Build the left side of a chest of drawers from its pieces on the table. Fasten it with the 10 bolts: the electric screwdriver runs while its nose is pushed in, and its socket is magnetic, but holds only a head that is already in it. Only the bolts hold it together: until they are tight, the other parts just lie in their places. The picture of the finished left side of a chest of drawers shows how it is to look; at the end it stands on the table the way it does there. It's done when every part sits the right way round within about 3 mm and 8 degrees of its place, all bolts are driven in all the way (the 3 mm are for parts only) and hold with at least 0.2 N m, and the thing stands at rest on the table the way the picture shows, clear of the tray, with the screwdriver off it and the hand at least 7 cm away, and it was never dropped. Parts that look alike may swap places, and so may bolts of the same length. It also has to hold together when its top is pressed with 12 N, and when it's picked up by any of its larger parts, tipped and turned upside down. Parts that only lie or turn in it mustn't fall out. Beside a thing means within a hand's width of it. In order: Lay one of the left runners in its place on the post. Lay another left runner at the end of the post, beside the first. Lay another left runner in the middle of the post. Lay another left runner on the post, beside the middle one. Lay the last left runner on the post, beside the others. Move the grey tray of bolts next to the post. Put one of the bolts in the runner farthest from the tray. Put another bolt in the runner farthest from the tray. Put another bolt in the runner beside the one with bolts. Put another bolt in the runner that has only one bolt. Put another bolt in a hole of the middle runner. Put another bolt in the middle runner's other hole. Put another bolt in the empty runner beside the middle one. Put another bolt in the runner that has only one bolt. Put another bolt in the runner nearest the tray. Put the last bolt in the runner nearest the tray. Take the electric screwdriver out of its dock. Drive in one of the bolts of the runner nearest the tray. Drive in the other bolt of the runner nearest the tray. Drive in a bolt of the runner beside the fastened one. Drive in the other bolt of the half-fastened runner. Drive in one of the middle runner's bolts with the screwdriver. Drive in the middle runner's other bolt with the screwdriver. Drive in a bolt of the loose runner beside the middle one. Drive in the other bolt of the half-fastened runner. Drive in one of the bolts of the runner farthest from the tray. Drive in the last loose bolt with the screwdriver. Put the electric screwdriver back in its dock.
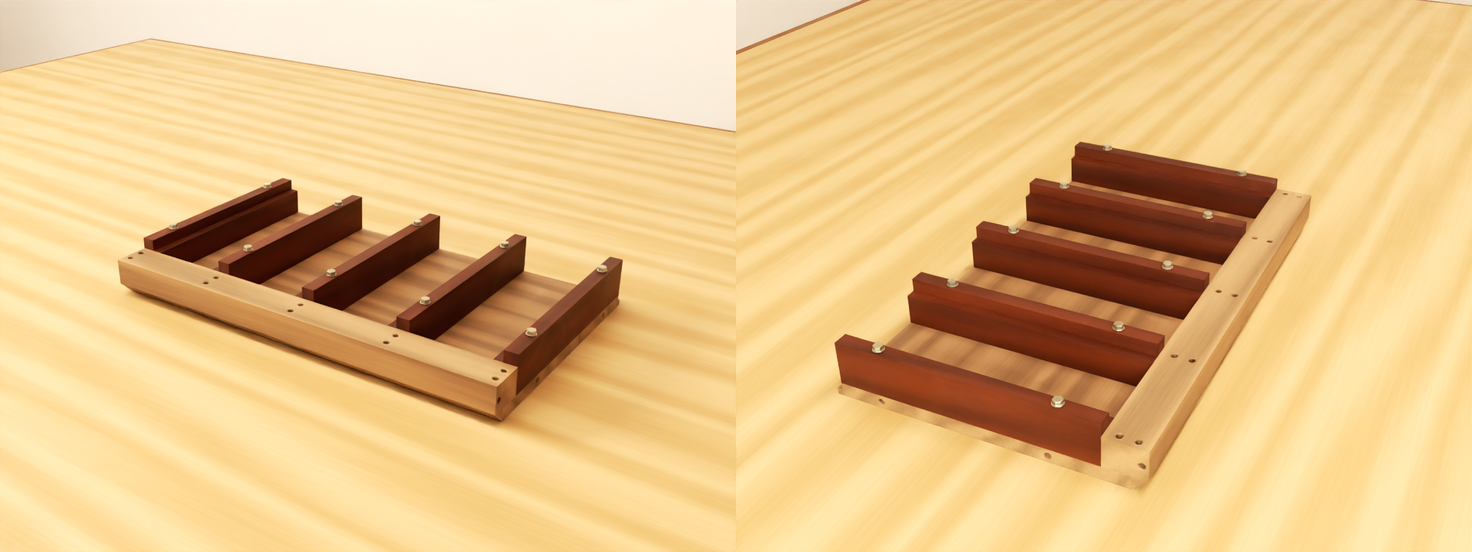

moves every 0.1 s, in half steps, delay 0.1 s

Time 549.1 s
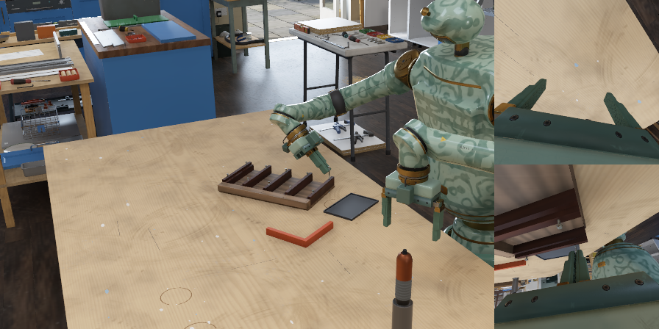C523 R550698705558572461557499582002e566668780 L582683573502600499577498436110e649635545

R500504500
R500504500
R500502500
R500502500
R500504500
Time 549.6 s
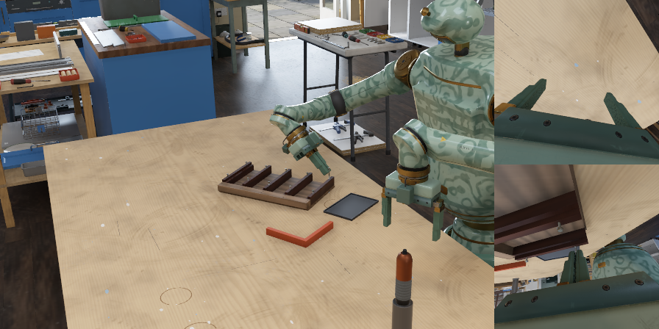C523 R550699705558572461557499582002e566668779 L582683573502600499577498436110e649635545

hold
R500502500
R500504500
R501504499
R501504499
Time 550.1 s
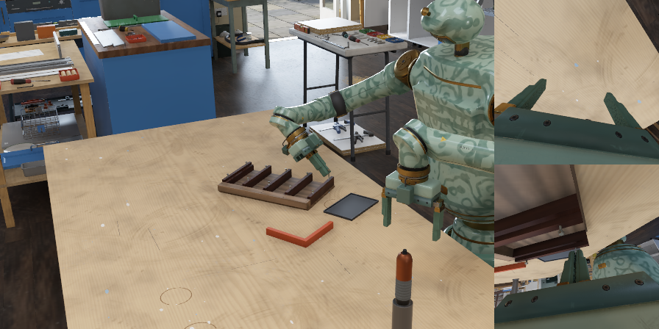C523 R550701705558572461556499583002e566669779 L582683573502600499577498436110e649635545

R500504500
R500506500
R501508501
R501508501
R500508500
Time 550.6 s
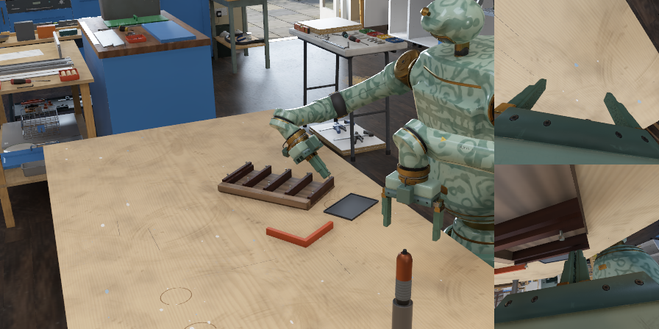C523 R550702705558572461557499582002e566670779 L582683573502600499577498436110e649635545

R500506500
hold
hold
hold
hold
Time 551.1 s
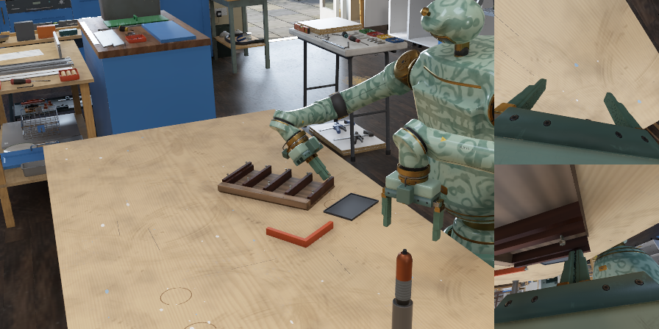C523 R550703705558572461557499582002e567670779 L582683573502600499577498436110e649635545

hold
hold
hold
hold
hold
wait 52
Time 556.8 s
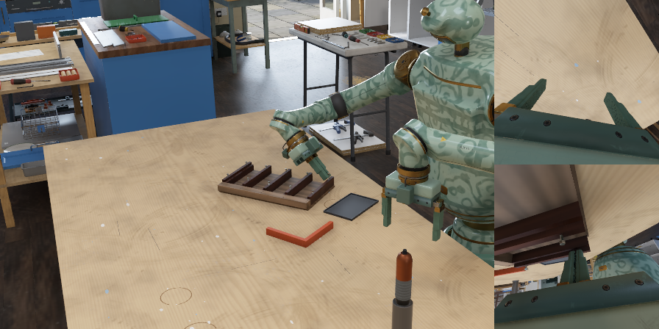C523 R550703705558572461557499582002e567670779 L582683573502600499577498436110e649635545

hold
hold
hold
hold
hold
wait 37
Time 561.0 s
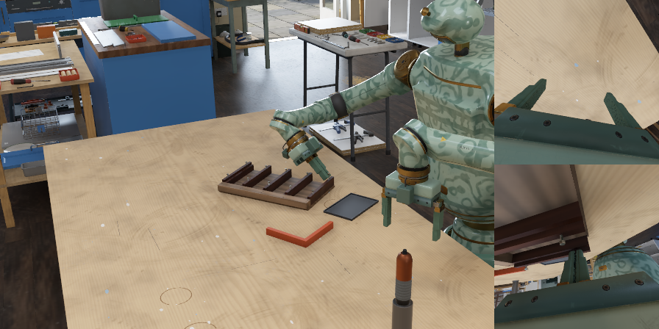C523 R550703705558572461557499582002e567670779 L582683573502600499577498436110e649635545

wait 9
R500498500500500500515
R500498500500500500508
hold
hold
L500498500500500500460
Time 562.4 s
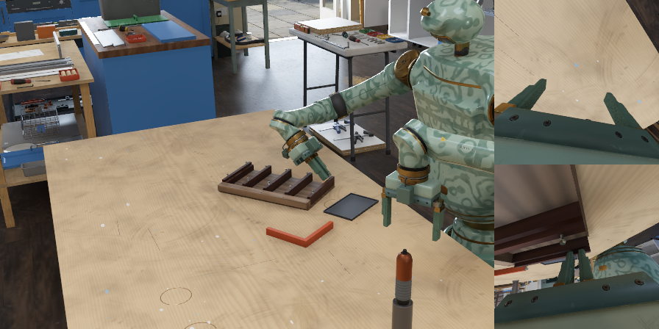C523 R549703705558572461557499582010e566670779 L582683573502600499577498436110e649635545

R503492500 L499494493500498500460
R501478501 L496488482500494500460
R494460506504500507500 L493482467499480501478
R487448513510500516500 L490478456496460504500
R480448523518500524500 L489476455497448506500
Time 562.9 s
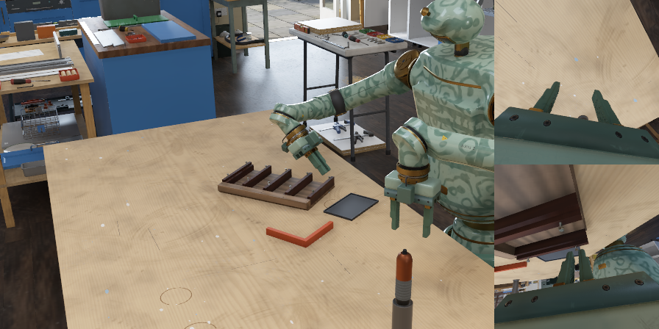C523 R548696706554576464557499582010e565665780 L580680567501600499586499449058e649633545

R472456531523500531500 L490478462497444506500
R465464535524500535500 L490482468497442506500
R461470540524500535500 L493484470496442507500
R461474543526500537500e494470509 L493482470496442507500
R461474545526500537500 L493482470497442506500
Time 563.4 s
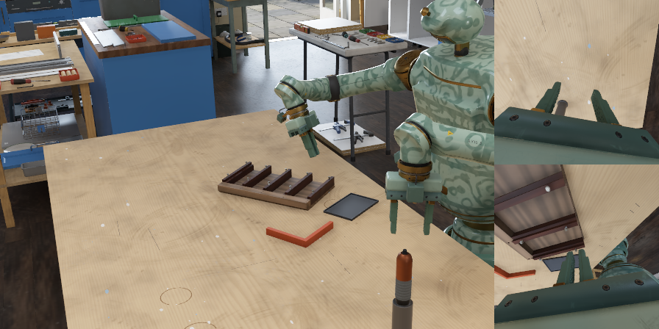C523 R539687715526595483557499582010e562654783 L576675557496600495600504500058e650630545

R459476547524500535500 L490482470499444507500
R456478547524500532500 L490482470499444507500
R462482541520500525500 L491482469499442510500
R472486531510500516500 L493484470499442510500
R485492521504500507500 L493484470500444508500
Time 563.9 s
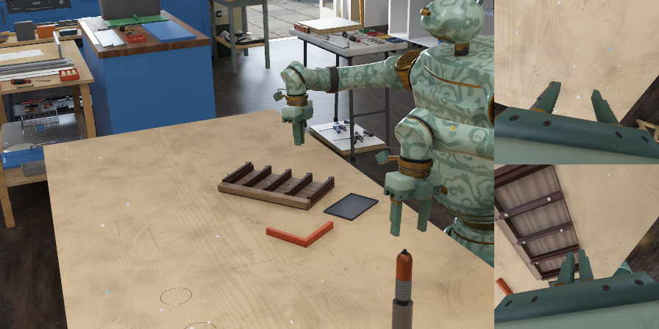C523 R529682726501600501558499582010e562648786 L573670548492599492585511551058e650628545

L491482472500444508500
L491482469500444511500
R501498499 L491482469500444511500
L493482470503442511500
L493482470501442513500
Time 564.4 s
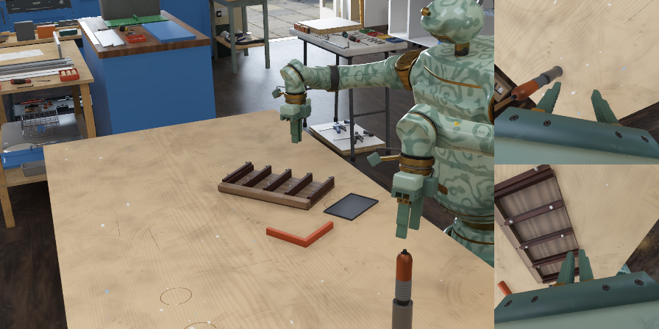C523 R528681727500600502558499582010e562648786 L570665539489599488546516587058e649626545

L493482470501444513500
L493484470501444513500
L491484472503444514500
L491482472503444514500
L491482472506444514500
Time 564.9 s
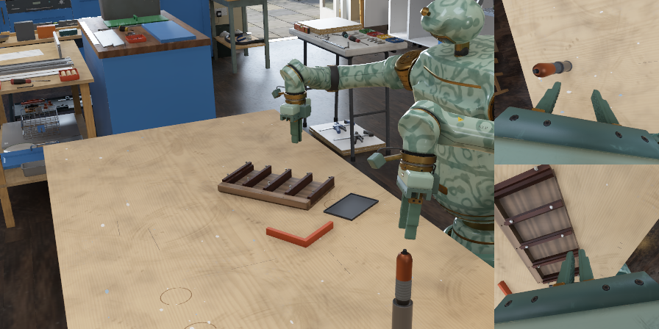C523 R528681727500600502558499582010e562648786 L568661530484597483493516599058e648624545

L491484469506444514500e496486501
L491484469504446516500
L491484469504446516500
L491482466504444516500
L490482462506444517500
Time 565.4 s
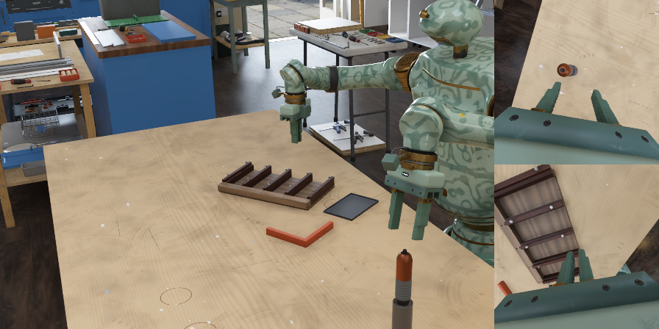C523 R529681727500600502558499582010e562648787 L566657520481596479443506582058e646621546

L487484453504454516500
L486488446501470510500
L487498456501484504500
L493510476500494503500
L497514492
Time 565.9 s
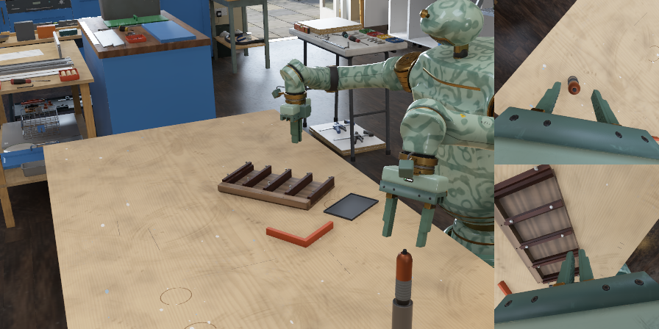C523 R528681727500600502558499582010e562648787 L563656509479595477424499565058e641621547

hold
hold
hold
hold
hold
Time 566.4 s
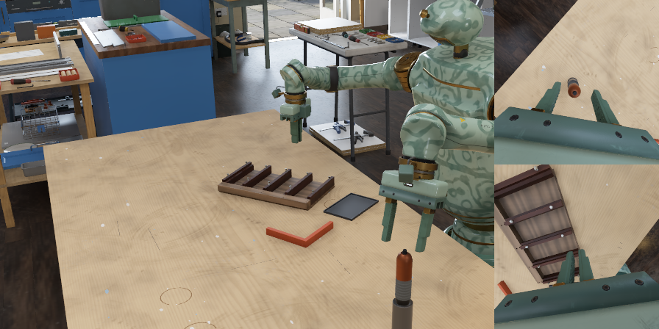C523 R528681727500600502558499582010e562648787 L563657509478595476424499565058e641621547

hold
hold
hold
hold
hold
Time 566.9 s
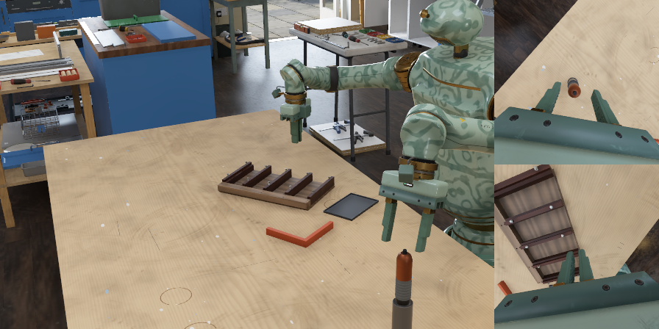C523 R528681727500600502558499582010e562648787 L563657509478595476424499565058e641621547

hold
hold
hold
hold
L503504500
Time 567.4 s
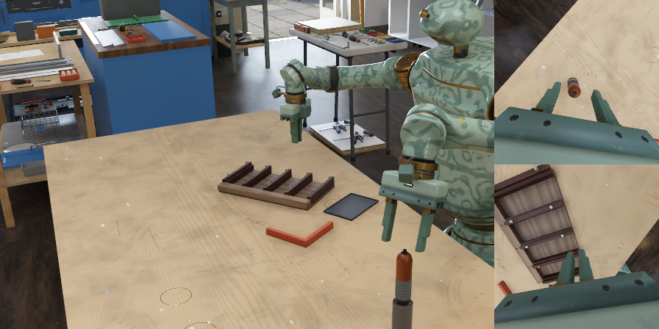C523 R528681727500600502558499582010e562648787 L563657509478595476424499565058e641621547

L503516500
L501530499
L500546500
L500554500
L500558500
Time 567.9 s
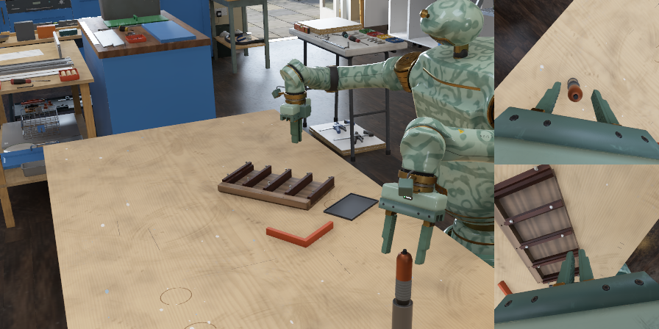C523 R528681727500600501558499582010e562648787 L563666509478595476424499565058e643625546

L501554501
L501542501
L501530501
L501520501
L503514500
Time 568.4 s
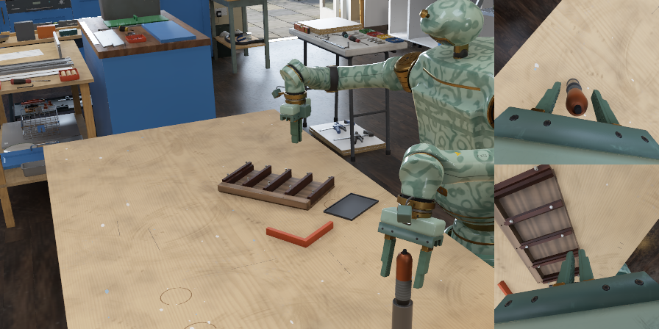C523 R528681727500600501558499582010e562648787 L563677509478595476424499565058e644629546

hold
hold
L500498500501500499460
L500498500501500499460
L500498500500500500460
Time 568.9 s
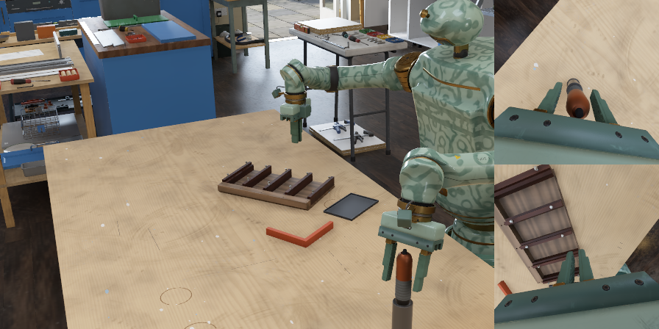C523 R528681727500600502558499582010e562648787 L563678509479595477424499565030e643629546

L501498501499500501490
L501498501500500500490
L501498501500500500490
hold
hold
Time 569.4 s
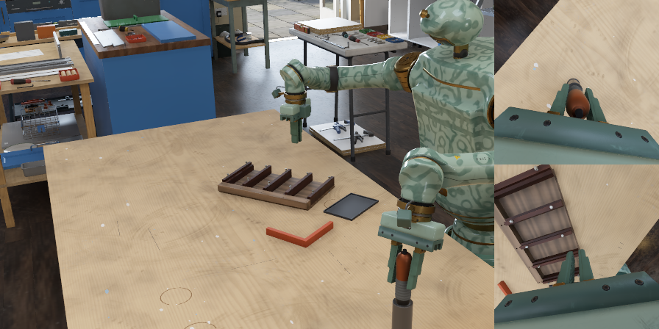C523 R528681727500600502558499582010e562648787 L563678509479595477424499565030e644629546

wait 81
L501490501
L501476501
L501454501
L501434501
L501418501
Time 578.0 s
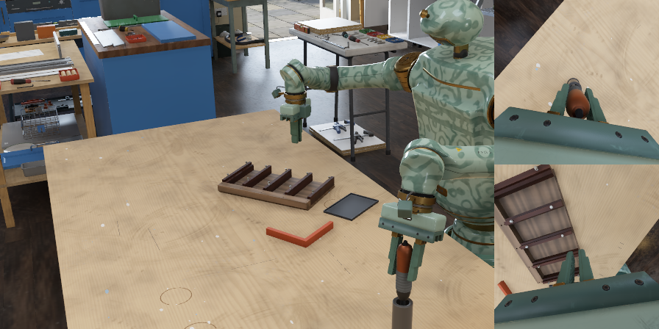C523 R528681727500600502558498582010e562648787 L563670509479595477424499565030e643627546

L501406501
L501402499e482458510
L500406500
L500424500
L500448500
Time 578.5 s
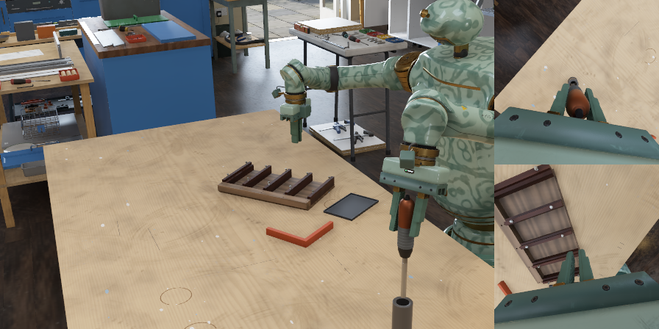C523 R528681727500600502558499582010e562648787 L563646509479595477424499565030e639617548

L500470500
L501486501
hold
hold
hold
hold
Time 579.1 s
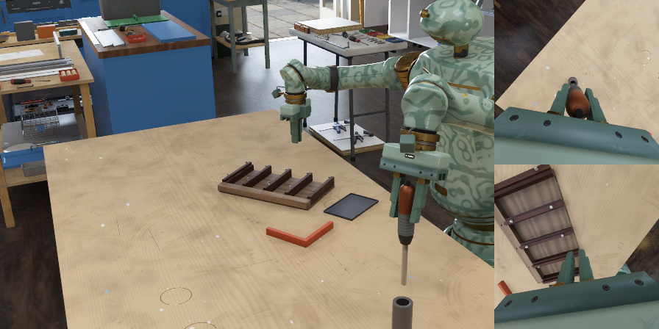C523 R528681727500600502558499582010e562648787 L563643509479595477424499565030e638616549

B500498500
B500492500
B500484500
B500475500
B500466500
B500459500
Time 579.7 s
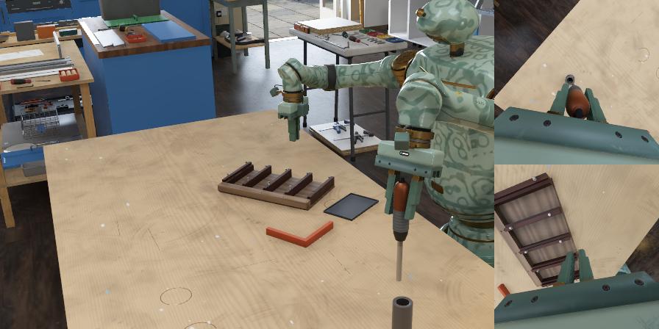C523 R525681737500600502558498582010e558648796 L560643518479595477424499565030e634616559

B500452500
B500446500
B500442500
B500438500
B500435500
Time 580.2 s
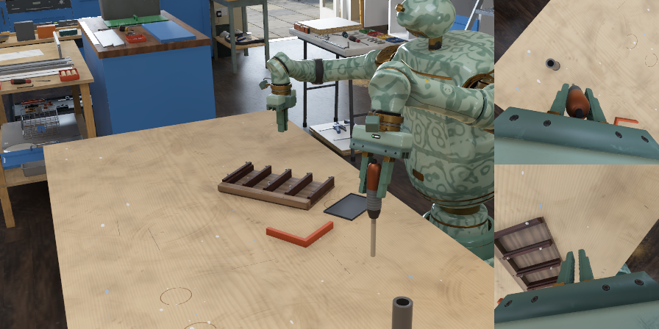C523 R516681761500600502558498582010e549648824 L551643543479595477424499565030e624616586

B500433500
B500433500
B500435500
B500437500
B500440500
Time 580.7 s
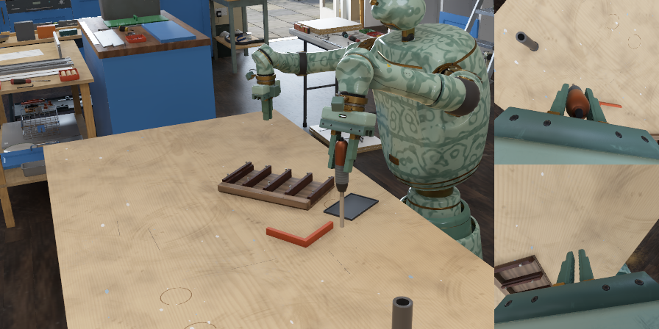C523 R503681798500600501558499582010e537648857 L538643579479595477424499565030e613616620

B500445500
B500451500
B500458500
B500465500
B500473500
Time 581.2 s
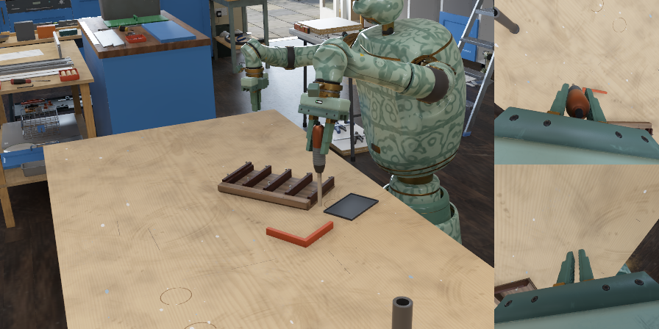C523 R496681820500600501558499582010e529648881 L530643602479595477424499565030e604616643

B500481500
B500490500
hold
hold
hold
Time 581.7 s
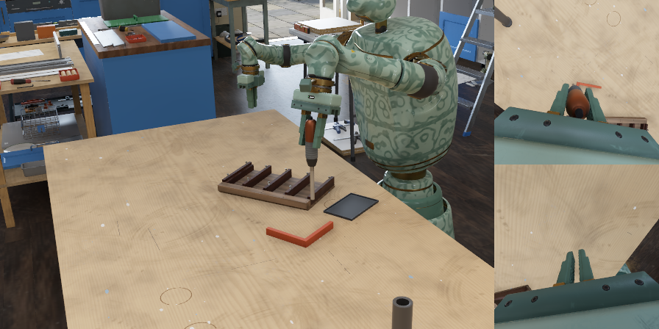C523 R493681826500600501558499582010e527648885 L528643608479595477424499565030e603616648

hold
hold
hold
hold
hold
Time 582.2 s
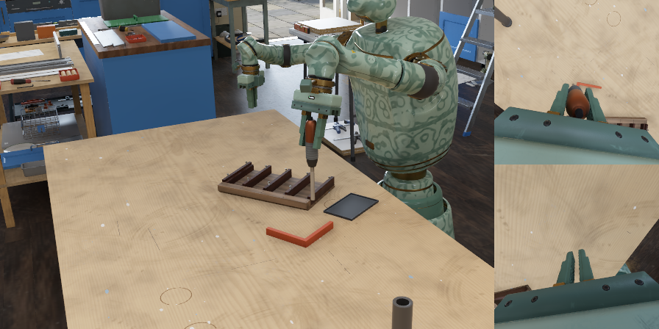C523 R493681826500600502558498582010e527648885 L528643608479595477424499565030e603616648

hold
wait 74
R504500496500500500497 L501498507
R508500483 L503498520500502500500
R511502463497496503500 L506500540501510499500
R518504439494490506500 L507502564503526494500
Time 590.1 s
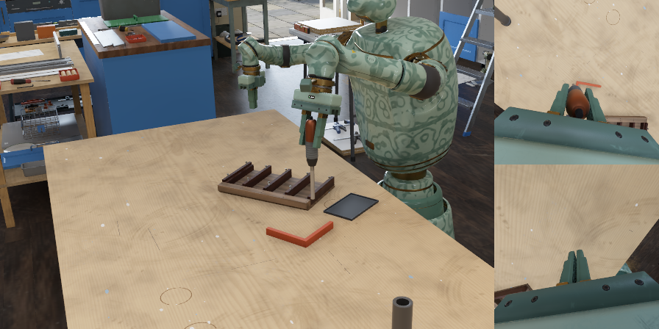C523 R495682822500600501557499582003e525649883 L529643612478595477426499567030e605616647

R525504418490482510500 L507502581504542493500
R529504402486472517500 L506504585504552493500
R529504394482462524500e481554442 L506506582504558493500
R529504391482458530500 L506506582504560493500
R529504391482456533500e494570426 L505504583506562494500
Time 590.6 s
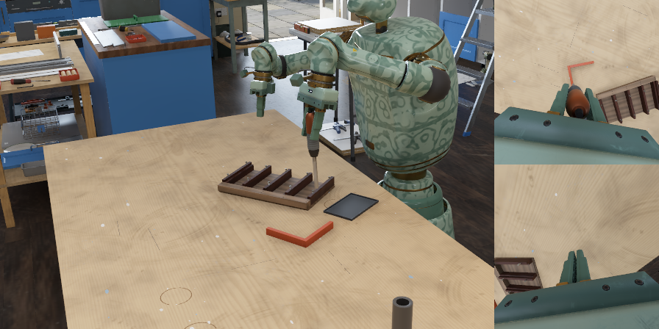C523 R502684794482597484526520594003e520660869 L529646636477597492469501595030e610618645

R529504391483456534500 L505502583506562497500
R528504392486458537500 L506504582506562500500
R528504392487460541500e519576409 L506506582504560501500
R531502392489460542500 L506508582503560503500
R531502392492460542500 L507512581504562504500
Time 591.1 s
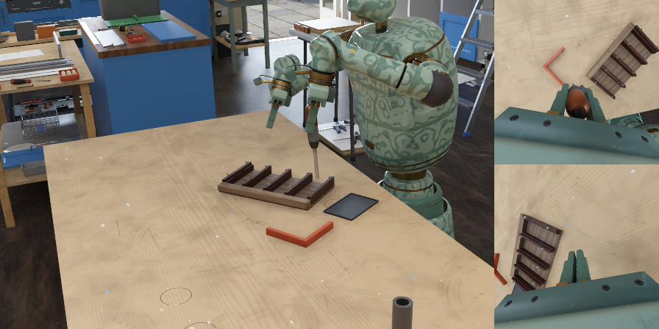C523 R508685768462585465484532594003e522679846 L530648656477597507519498598030e611621645

R529502394493462544500e541558419 L507516581504562507500
R529502394495464548500 L506524579504560510500
R529502394496468550500 L506536576503552508500
R529504394497470551500 L507554566503536506500
R529512397499470550500 L506560551501520504500
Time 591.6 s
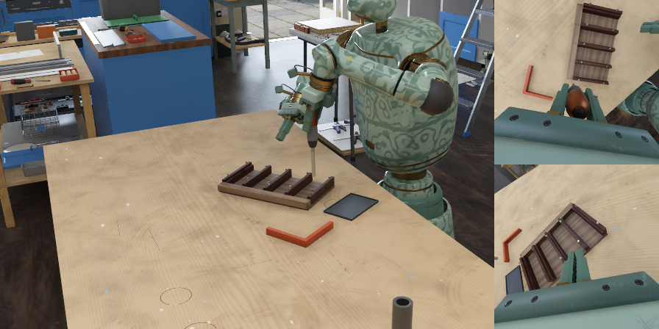C523 R515686739443564447445518581003e528686827 L531657677477595520562498578030e611627644

R529524399500474545500 L503548528
R528540409500482537500 L503530511
R524562425500488525500
R518576448500492514500 L501500501
R508576475
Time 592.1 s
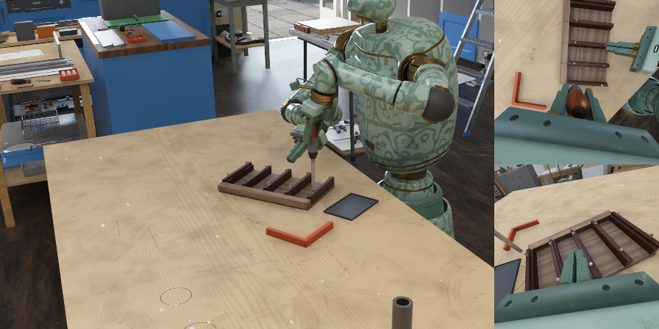C523 R521701716436546439431499572003e530685815 L532664681477595521565499576030e612630644

R503562494
R500542503
R499524501
R500516500
R501514501
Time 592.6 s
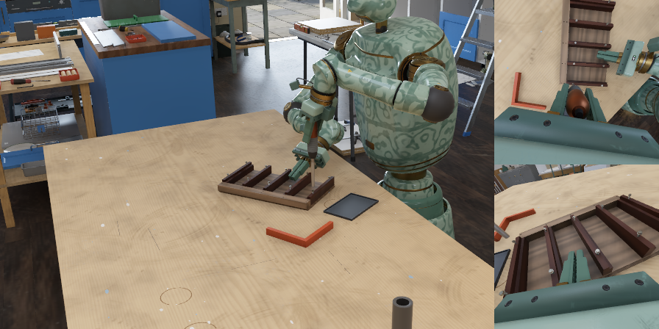C523 R521709716436546438430500572003e532687816 L532664681477595521565499576030e612630644

R500512503
R500510503
hold
hold
hold
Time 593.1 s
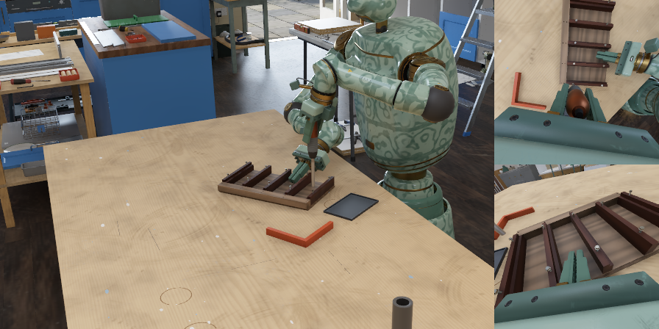C523 R521711716436546438430500572003e532687817 L532664681477595521565499576030e612630644

hold
hold
L500498500
hold
hold
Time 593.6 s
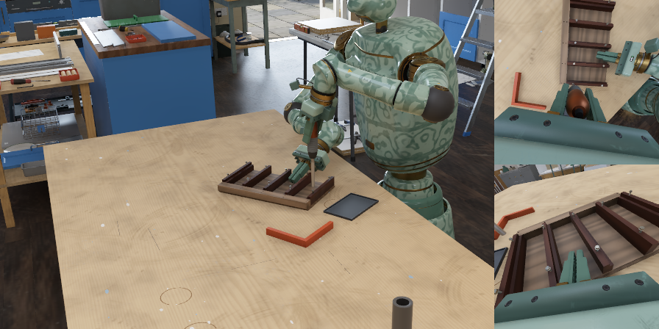C523 R521711716436546438430500572003e532687817 L532664681477595521565499576030e612630644

hold
hold
hold
hold
hold
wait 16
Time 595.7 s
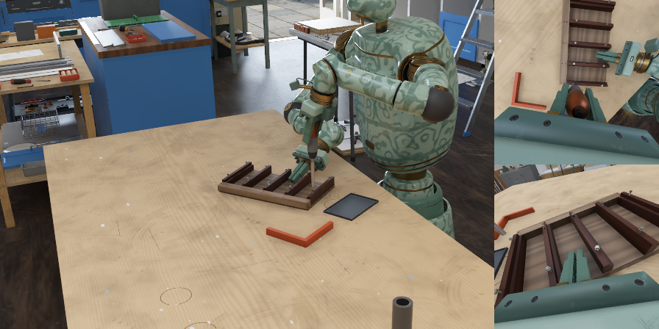C523 R521711716436546438430500572003e532687817 L532664681477595521565499576030e612630644

hold
hold
hold
hold
hold
hold
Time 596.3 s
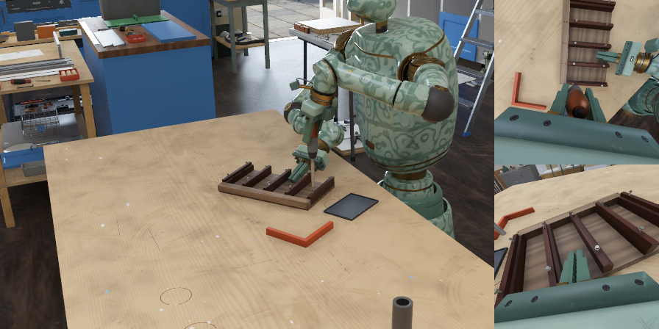C523 R521711716436546438430500572003e532687817 L532664681477595521565499576030e612630644

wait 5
L501500501
L501504501
L500506500
L500506500
L500508500
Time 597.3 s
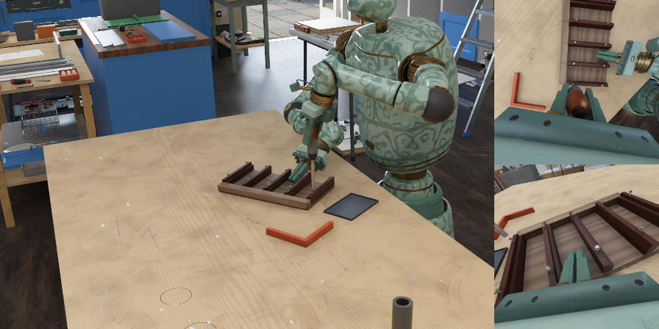C523 R521711716436546438430500572003e532687817 L532666681477595521565499576030e612631644

L501508501
L501506501
hold
hold
hold
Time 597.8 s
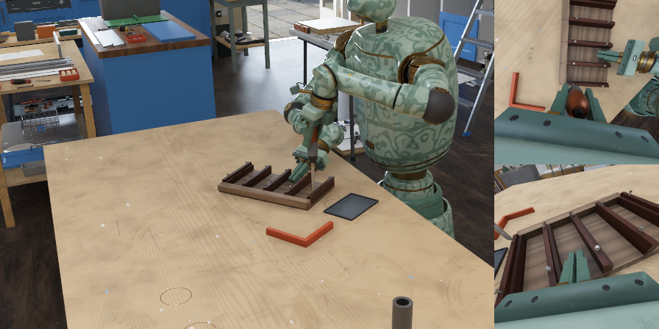C523 R521711716436546438430500572003e532687817 L532668681477595521565499576030e612632644

hold
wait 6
L500500500
L500504500
L500508500
L500512500
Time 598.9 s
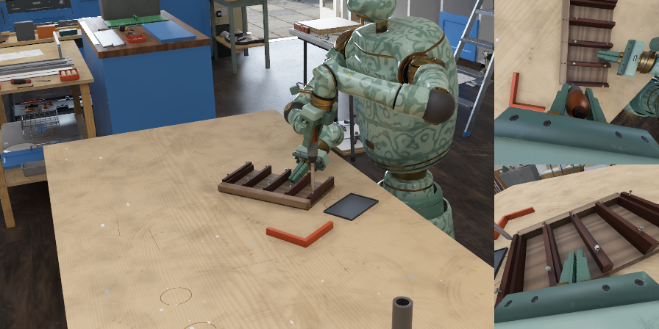C523 R521711716436546438430500572003e532687817 L532668681476595521565499576030e612632644

L500512500
L500512500
L500512500
L500514503
hold
